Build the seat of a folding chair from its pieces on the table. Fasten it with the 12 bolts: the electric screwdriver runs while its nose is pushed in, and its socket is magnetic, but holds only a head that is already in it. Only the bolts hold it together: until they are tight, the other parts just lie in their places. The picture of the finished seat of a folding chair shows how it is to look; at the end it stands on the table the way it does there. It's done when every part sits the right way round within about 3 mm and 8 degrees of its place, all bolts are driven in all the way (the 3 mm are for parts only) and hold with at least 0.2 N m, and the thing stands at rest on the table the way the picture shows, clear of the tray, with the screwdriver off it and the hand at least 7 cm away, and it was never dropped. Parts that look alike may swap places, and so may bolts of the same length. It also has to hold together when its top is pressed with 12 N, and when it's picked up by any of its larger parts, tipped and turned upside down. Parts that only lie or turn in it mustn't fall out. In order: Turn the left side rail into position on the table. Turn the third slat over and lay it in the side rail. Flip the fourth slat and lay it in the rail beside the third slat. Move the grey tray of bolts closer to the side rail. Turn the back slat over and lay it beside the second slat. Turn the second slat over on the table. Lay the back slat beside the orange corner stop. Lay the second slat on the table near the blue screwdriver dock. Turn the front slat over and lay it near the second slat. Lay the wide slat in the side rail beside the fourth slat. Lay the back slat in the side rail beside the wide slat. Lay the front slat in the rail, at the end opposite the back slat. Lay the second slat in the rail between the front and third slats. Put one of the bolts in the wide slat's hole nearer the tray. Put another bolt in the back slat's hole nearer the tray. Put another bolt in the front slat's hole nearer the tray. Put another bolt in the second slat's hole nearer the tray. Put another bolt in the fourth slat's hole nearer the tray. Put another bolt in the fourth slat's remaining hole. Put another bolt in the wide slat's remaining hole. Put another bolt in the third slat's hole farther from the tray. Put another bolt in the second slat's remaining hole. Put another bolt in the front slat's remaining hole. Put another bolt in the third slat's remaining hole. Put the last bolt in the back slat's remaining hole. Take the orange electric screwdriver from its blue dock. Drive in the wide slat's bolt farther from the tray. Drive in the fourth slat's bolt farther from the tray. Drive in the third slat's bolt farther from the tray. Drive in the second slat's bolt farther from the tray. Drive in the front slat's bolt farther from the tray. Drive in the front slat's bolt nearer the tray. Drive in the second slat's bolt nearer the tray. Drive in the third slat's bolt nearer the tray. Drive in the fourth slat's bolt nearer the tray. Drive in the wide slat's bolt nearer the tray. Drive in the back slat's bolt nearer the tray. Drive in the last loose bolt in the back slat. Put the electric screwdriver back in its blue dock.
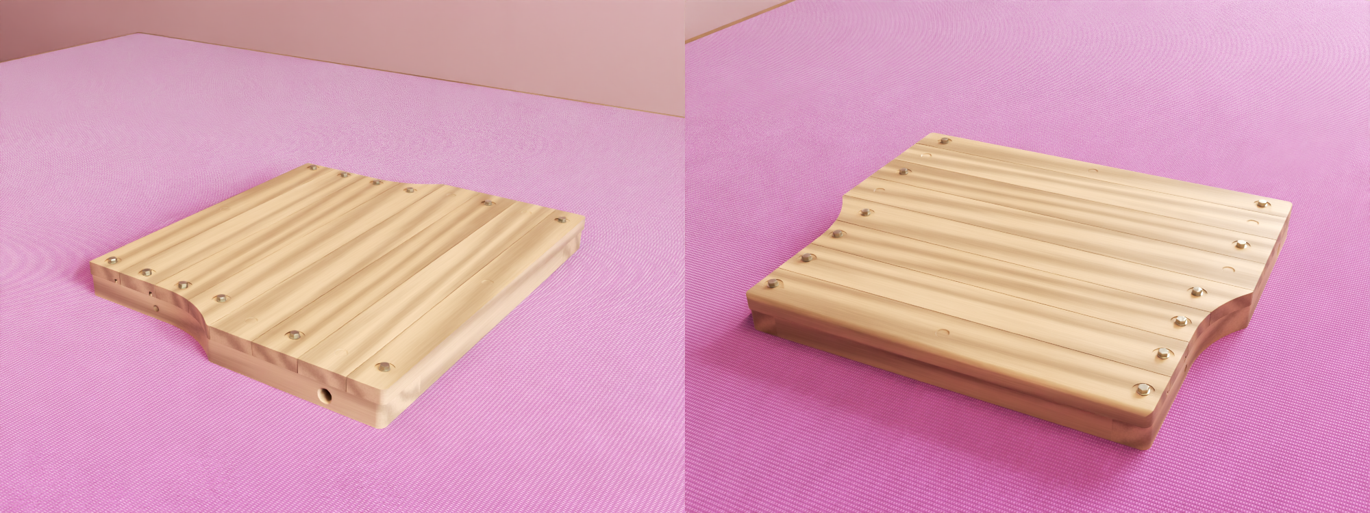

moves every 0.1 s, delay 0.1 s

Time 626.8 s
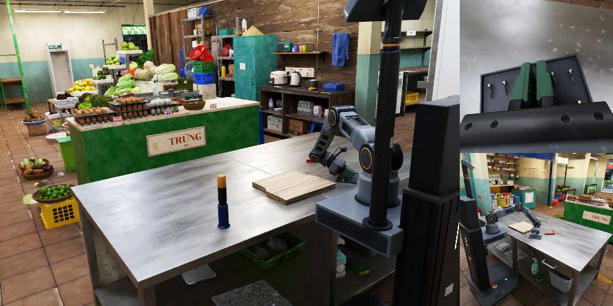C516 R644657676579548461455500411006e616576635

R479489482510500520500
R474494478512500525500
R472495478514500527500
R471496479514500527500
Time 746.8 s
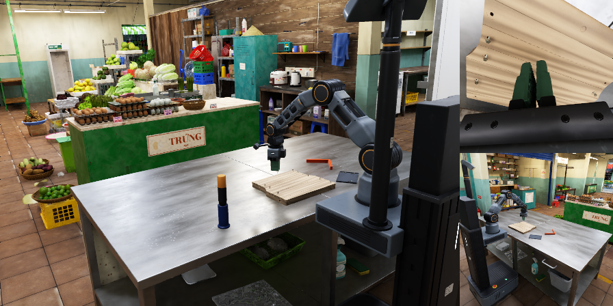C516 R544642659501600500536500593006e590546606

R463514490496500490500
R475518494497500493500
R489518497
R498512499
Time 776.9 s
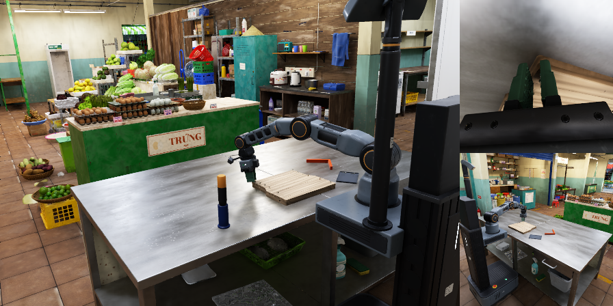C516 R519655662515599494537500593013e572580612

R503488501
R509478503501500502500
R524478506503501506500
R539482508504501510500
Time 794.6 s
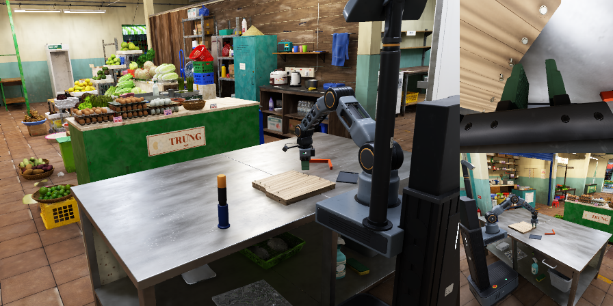C516 R590652691501600500518500598026e608554623

R538502530504503519500
R539501528505503520500
R541500522506502521500
R544500515506502521500
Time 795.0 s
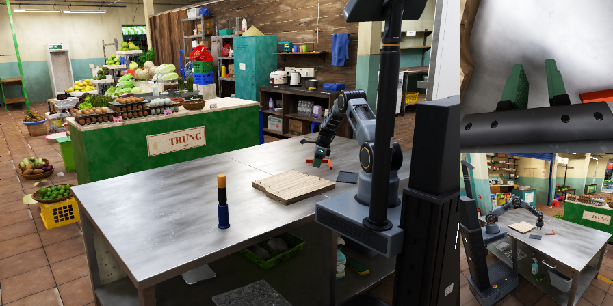C516 R607653703471596506522500598026e623558629

R545499506506503521500
R545499497506503522500
R544499489507502521500
R544500482507502519500
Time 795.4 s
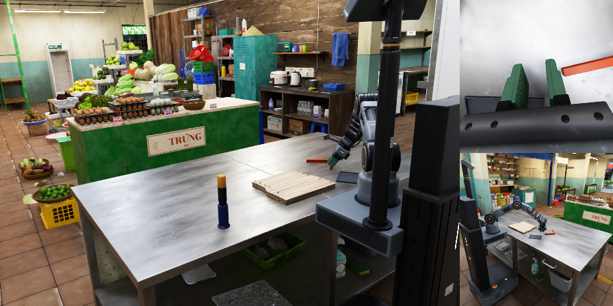C516 R626652705443581515526500597026e640562630

R543500478506502519500
R541499476505502519500
R538499478505502517500
R533499481505502515500
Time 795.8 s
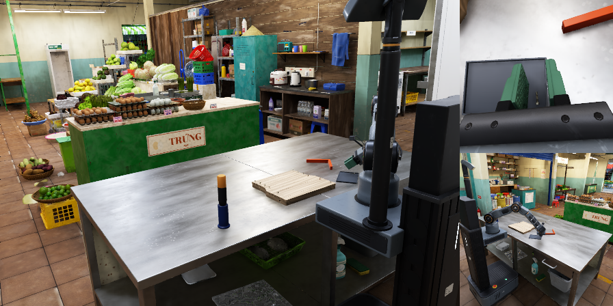C516 R645652696423560523529500596026e656565627

R524502487504501511500
R513505493502500506500
R505504497
R502501499500500501500
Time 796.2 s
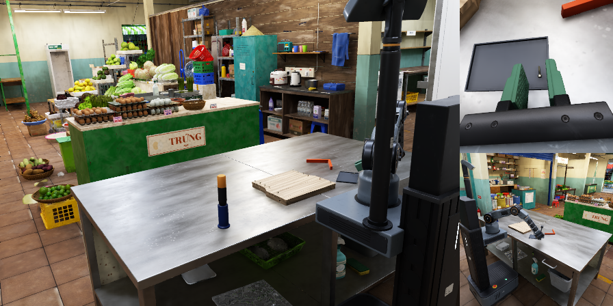C516 R654653691416547526530500595026e665570625

hold
hold
R499500500
hold
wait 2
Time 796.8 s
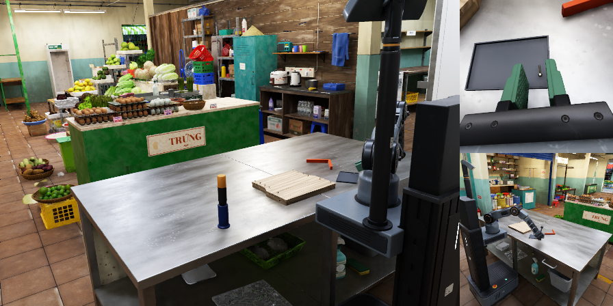C516 R654653691416547527530500595026e666571625

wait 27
R499501501500501500486
R495502503500505500500
R491504504500508500500
R489507505500509500500
R491509505500508500500
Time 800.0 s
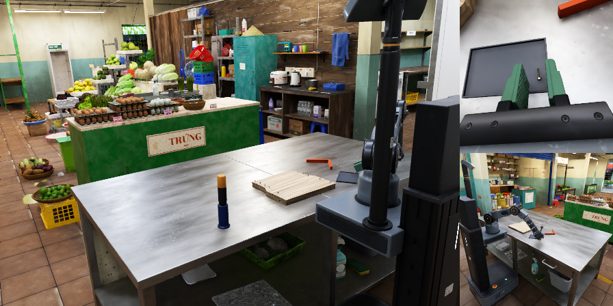C516 R652654692418547532536500593021e665569625

R495508503500505500500
R499506501
hold
hold
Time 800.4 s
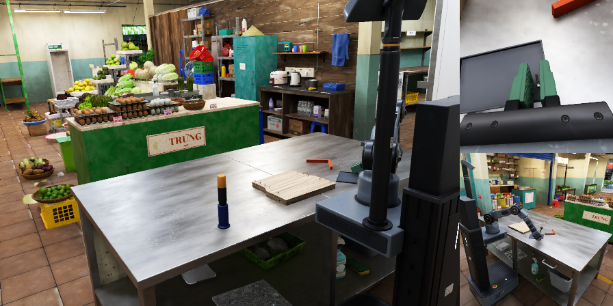C516 R649657694420547538543500590012e663570626

R500500499500500500497
hold
hold
R500500500500500500506
hold
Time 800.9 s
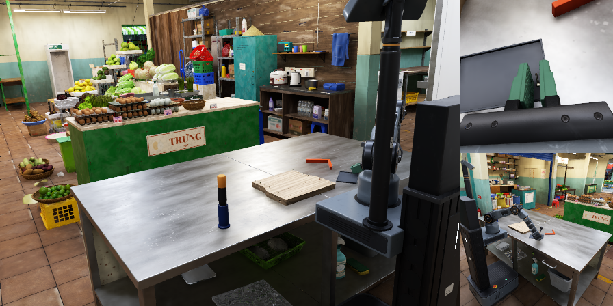C516 R649657694420547538543500590009e663570626

hold
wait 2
R500500499
R500499498
R499500497
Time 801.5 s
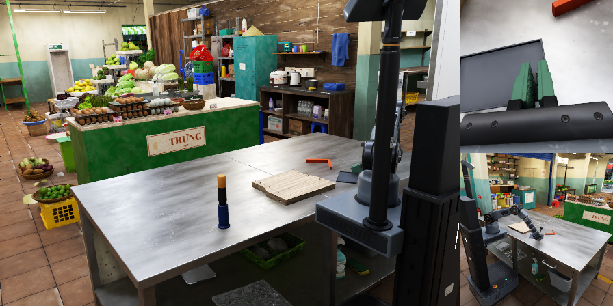C516 R649657693420547538543500590008e663570626

R499501498
R499503499
R500503500
R500502500
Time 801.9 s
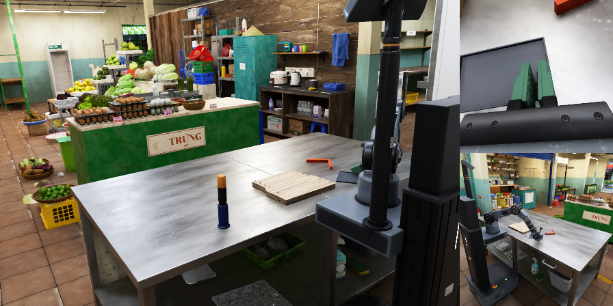C516 R649658693420547538543500590008e664569626

hold
R499501500500500500492
hold
hold
hold
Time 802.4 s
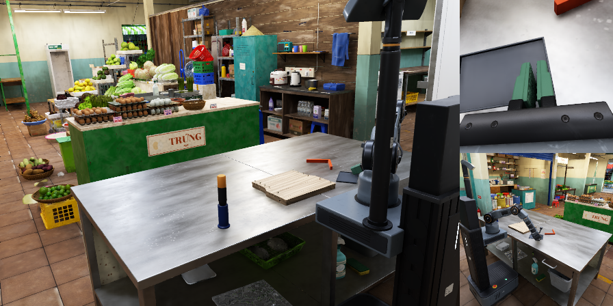C516 R649658693420546538543500590006e664570626

hold
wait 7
R499496499499500499500
R497485498
R490475493499499497500
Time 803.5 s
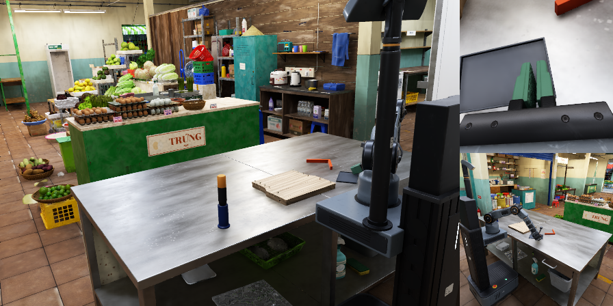C516 R649657692421547538543500590006e663569626

R479473483497498493500
R469478475494497489500
R462486469493496487500
R459492466494496487500
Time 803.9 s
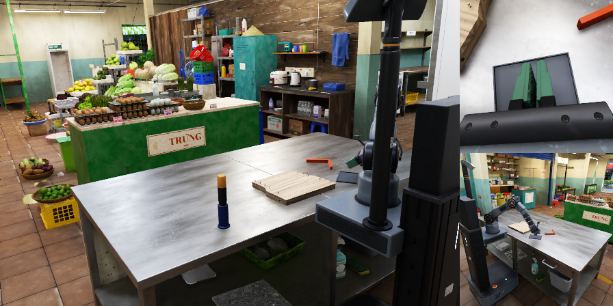C516 R639647684426559533541500591006e656554620

R458494466494496486500
R458494466493495486500
R459494466493495486500
R460495466494496486500
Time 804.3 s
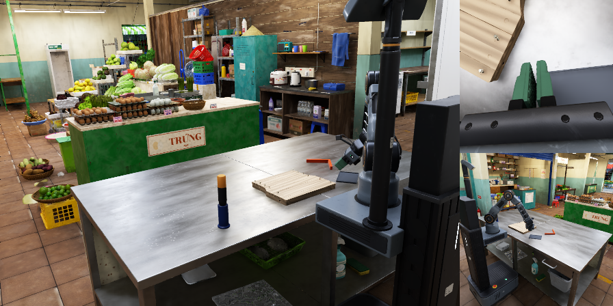C516 R621644669438575523535500594006e642539611

R460497466495496486500
R459498466495496486500
R459497467495496486500
R461496468495496486500
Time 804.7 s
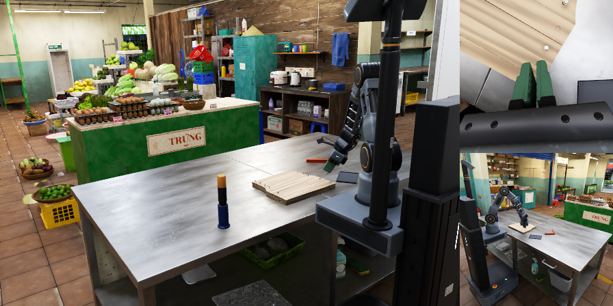C516 R604643654455588514529499596006e629530600

R463497470495497487500
R465499471495497488500
R468499473496497489500
R470498474497498489500
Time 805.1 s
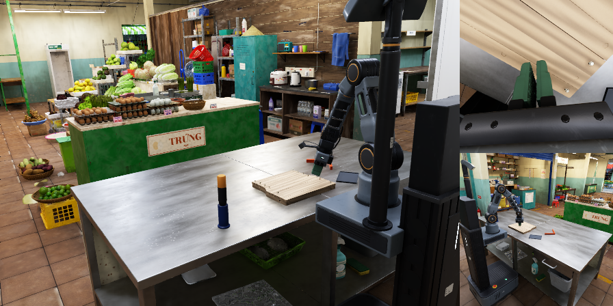C516 R589642640474596507524500597006e620526590

R469498473497498489500
R467499471496497488500
R465501470496497487500
R463502469496497486500
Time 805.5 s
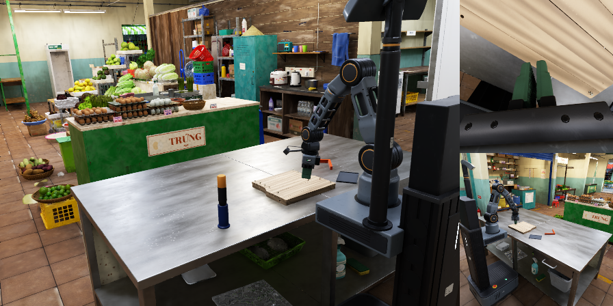C516 R575641628491600502520499598006e613525585

R460502468496497486500
R462504469497497487500
R467511473497497488500
R476516481497498491500
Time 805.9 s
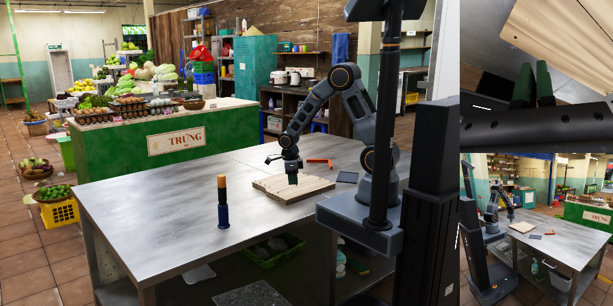C516 R559643614512599499515499599006e600528583

R487518490
R496513497500500499500
R500506499
hold
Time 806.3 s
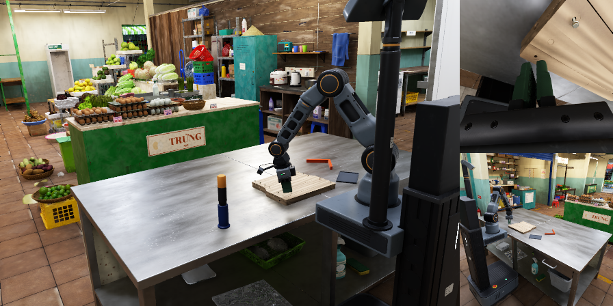C516 R554649610519598498513499599006e590534584

hold
R500500501
hold
hold
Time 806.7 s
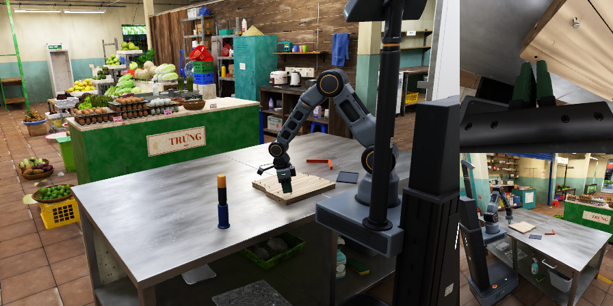C516 R554649610519598498513499599006e590534584

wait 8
R500501500
R496505501
R492510502
R492511501
R495509501
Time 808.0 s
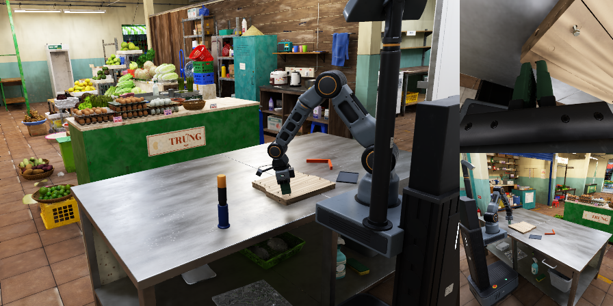C516 R552651611519598498513499599006e588535585

R499506500
R500504500
hold
hold
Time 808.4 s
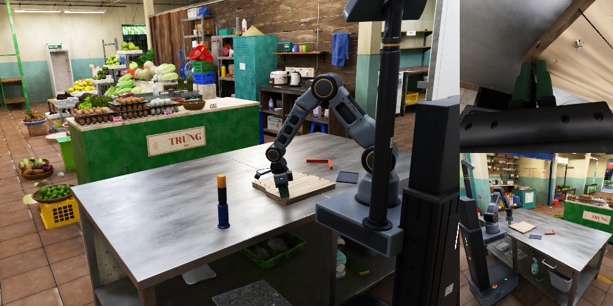C516 R551654611519598498513499599006e586537586

hold
hold
hold
hold
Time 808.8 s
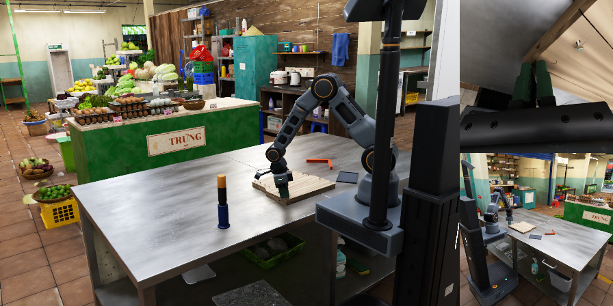C516 R551654611519598498513499599006e586537586

R500501501
R500502501
R500502500
R500502500499500500514
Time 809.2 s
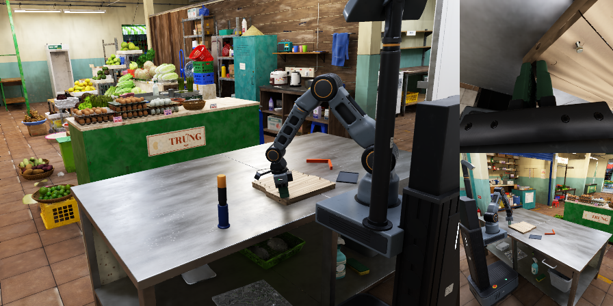C516 R551655611519598498513499599006e586538587

R500501500499500500508
R501500500500500500500
R501500500
hold
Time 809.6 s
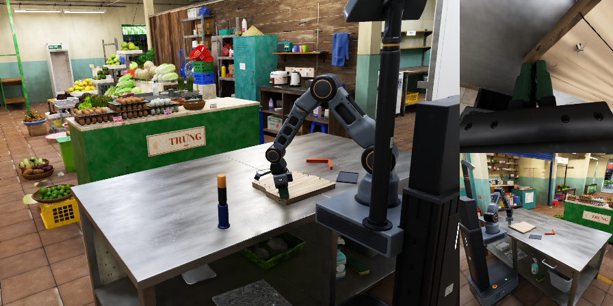C516 R551655611519598497514500599006e585538587

hold
hold
hold
hold
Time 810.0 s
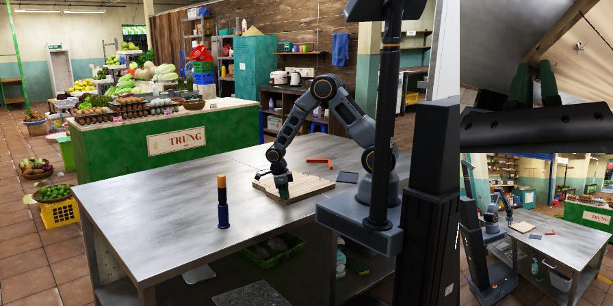C516 R551655611519598498513500599014e585538587

hold
hold
hold
hold
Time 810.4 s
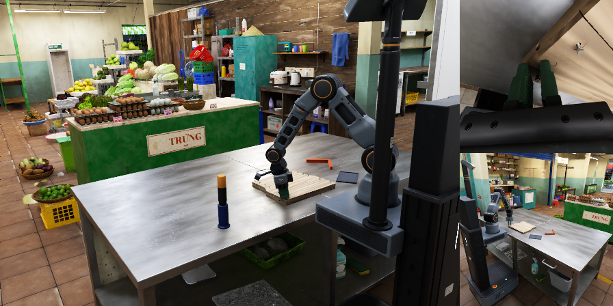C516 R551655611519598498513500599014e585538587

hold
hold
hold
hold
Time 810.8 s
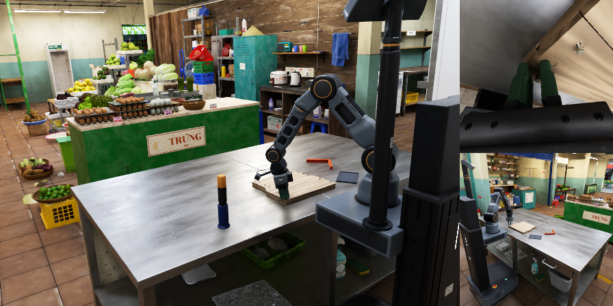C516 R551655611519598498513500599014e585538587

hold
hold
hold
hold
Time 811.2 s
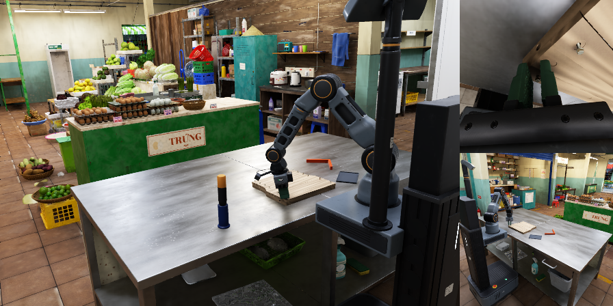C516 R551655611519598498513500599014e585538587

hold
hold
hold
hold
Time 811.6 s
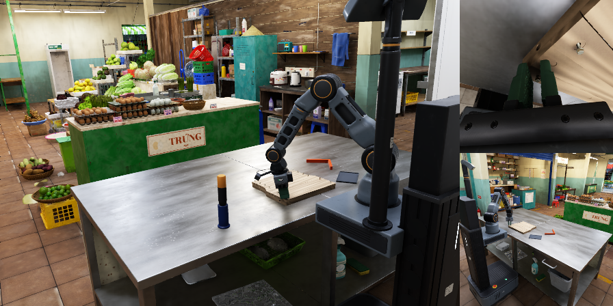C516 R551655611519598498513500599014e585538587

hold
hold
hold
hold
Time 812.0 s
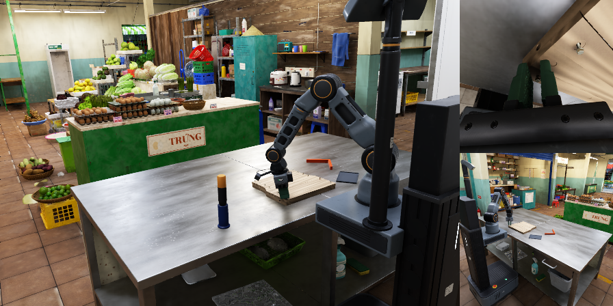C516 R551655611519598498513500599014e585538587

hold
hold
hold
hold
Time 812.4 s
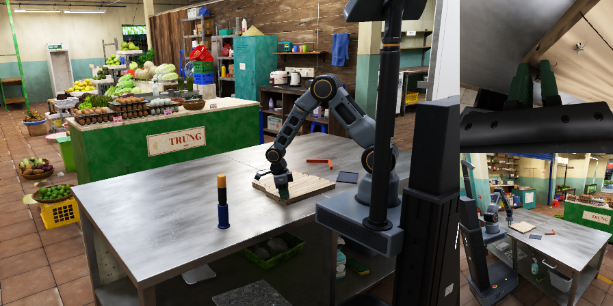C516 R551655611519598498513500599014e585538587

hold
hold
hold
hold
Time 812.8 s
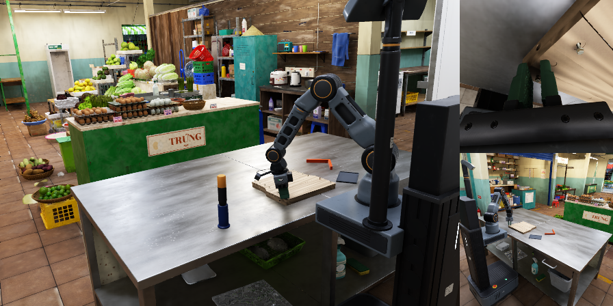C516 R551655611519598498513500599014e585538587

hold
hold
hold
hold
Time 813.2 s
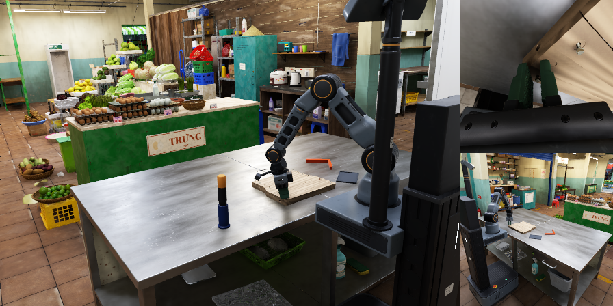C516 R551655611519598498513500599014e585538587

hold
hold
hold
hold
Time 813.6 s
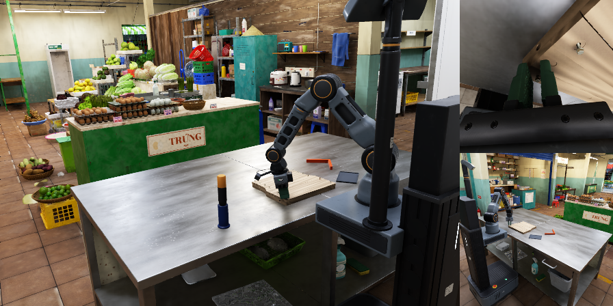C516 R551655611519598498513500599014e585538587

hold
hold
hold
hold
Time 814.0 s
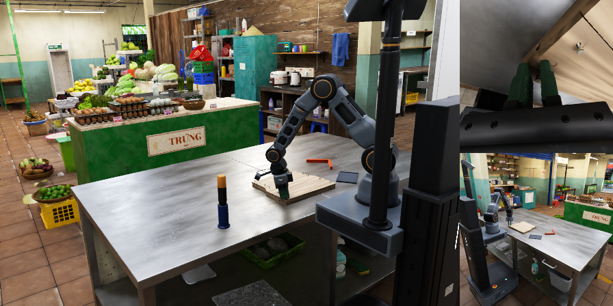C516 R551655611519598498513500599014e585538587

hold
hold
hold
hold
hold
